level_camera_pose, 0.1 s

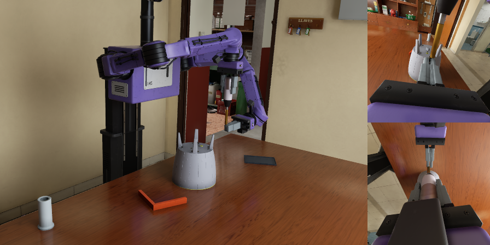R 197 260 1534, 0 100 -1, 80 0 -60, 36. L 208 425 1538, -74 10 -66, -66 0 75, 3. Base. Camera 619, 1 26 97, 100 -4 0
R549565634500600499580500440036 L552606635426510434434500575003 B500500500

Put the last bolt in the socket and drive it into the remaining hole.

R549565634500600500580500440025 L552606634425500434434500575005
